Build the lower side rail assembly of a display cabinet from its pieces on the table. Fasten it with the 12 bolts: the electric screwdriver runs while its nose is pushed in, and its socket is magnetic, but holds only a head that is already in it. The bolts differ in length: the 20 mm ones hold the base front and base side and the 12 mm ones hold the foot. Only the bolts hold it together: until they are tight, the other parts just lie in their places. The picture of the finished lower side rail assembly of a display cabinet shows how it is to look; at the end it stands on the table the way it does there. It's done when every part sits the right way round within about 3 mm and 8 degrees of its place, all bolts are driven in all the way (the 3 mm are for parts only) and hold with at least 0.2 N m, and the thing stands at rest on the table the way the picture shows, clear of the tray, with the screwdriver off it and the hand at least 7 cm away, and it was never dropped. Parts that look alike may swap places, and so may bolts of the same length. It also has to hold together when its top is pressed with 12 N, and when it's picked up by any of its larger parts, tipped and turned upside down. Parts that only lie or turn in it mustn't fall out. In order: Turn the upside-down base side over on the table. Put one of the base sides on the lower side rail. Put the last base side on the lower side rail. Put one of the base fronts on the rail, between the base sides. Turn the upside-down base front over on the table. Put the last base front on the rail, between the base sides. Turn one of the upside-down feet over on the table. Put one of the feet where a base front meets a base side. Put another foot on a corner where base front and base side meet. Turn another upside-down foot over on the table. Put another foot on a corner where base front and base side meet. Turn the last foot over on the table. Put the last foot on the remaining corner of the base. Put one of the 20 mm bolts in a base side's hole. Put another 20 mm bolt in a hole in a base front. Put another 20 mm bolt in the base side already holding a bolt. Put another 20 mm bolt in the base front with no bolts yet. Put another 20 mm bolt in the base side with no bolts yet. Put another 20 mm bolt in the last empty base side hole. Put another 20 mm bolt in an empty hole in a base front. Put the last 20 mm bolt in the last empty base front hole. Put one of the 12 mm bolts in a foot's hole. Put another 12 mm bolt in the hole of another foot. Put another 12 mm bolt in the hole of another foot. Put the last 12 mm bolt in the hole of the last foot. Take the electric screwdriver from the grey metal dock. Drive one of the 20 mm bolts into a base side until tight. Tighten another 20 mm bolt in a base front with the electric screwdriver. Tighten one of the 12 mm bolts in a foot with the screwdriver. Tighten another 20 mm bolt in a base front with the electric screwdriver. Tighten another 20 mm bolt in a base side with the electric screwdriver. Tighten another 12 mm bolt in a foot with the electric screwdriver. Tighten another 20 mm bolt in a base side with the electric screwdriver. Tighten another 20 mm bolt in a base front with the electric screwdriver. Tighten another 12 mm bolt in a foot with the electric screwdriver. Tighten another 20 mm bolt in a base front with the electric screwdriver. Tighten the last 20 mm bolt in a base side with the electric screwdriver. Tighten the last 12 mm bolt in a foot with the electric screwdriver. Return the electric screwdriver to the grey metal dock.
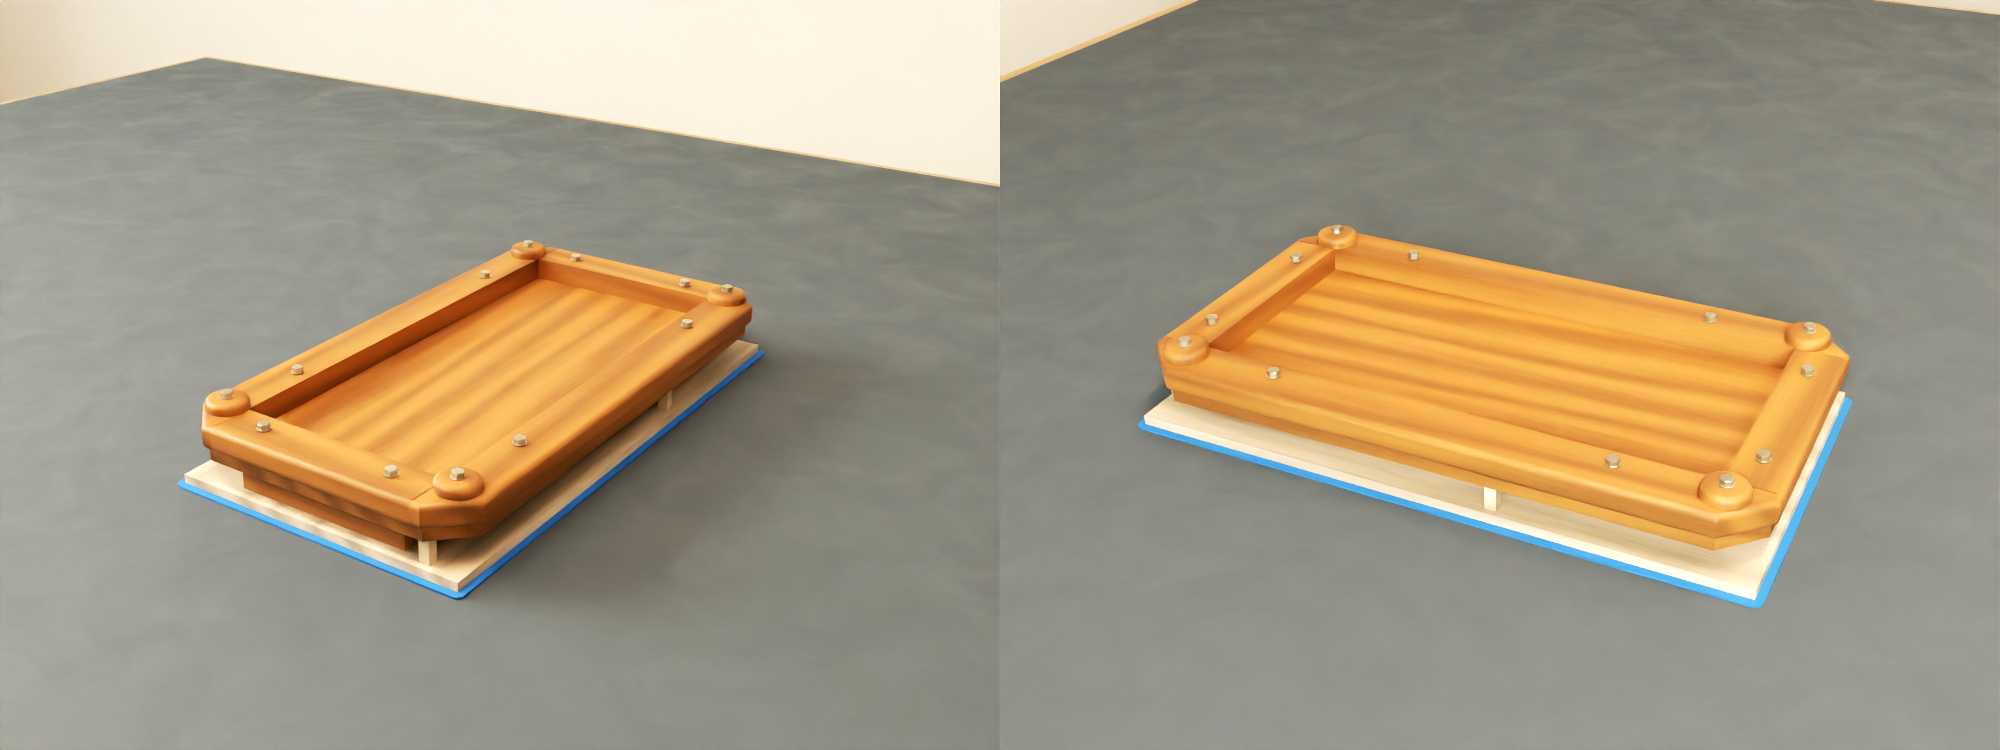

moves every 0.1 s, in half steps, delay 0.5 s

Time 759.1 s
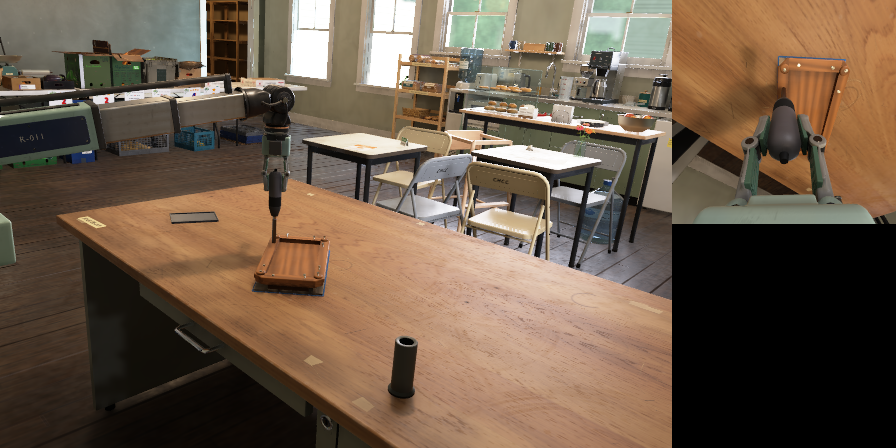C518 R468595616500600500600500507034e446542603

hold
hold
hold
hold
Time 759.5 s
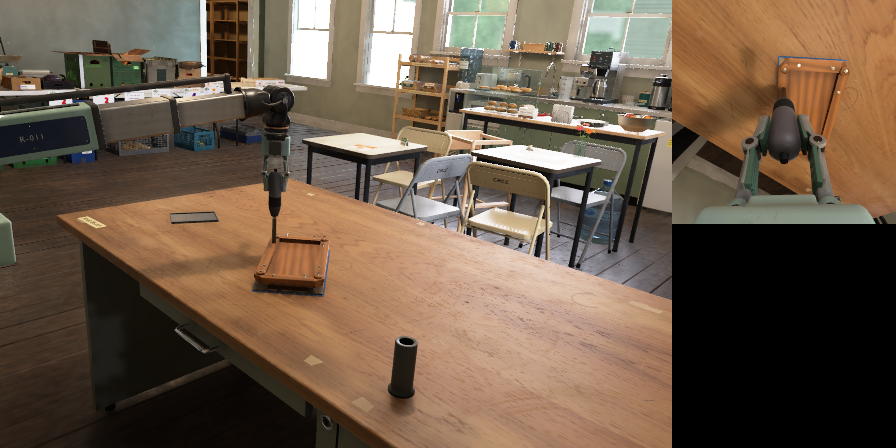C518 R468595616500600500600500507034e446542603

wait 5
R502516501
R502514501
R502508501
R500500500
R500490500
R500482500
R500478500
R500474500
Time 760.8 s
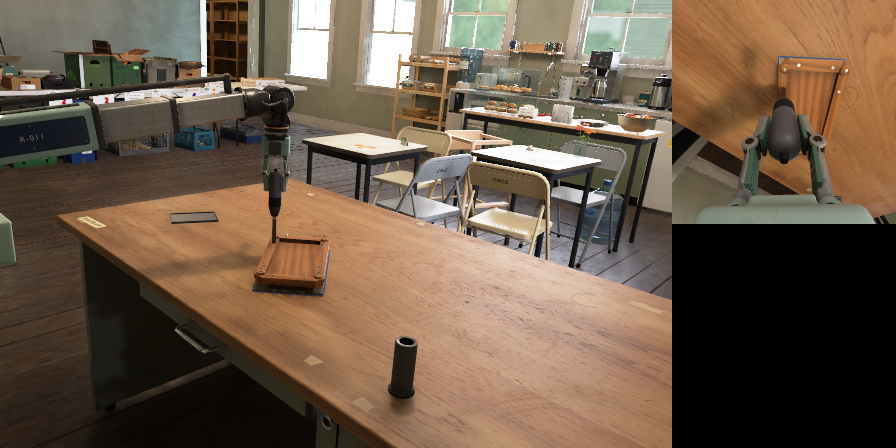C518 R468595616500600500600500507034e446542603

R500470500
R500472500
R505472506
R510472517
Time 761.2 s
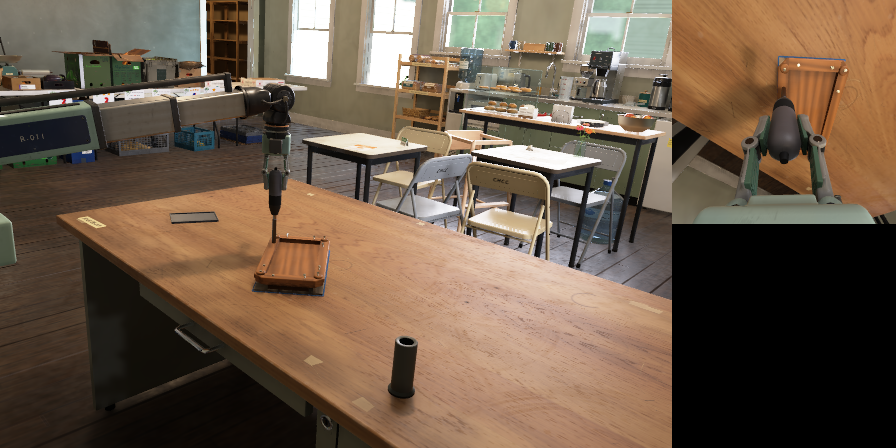C518 R468594616500600499600500507034e446540603

R524470539
R536466560
R540466565
R537470558
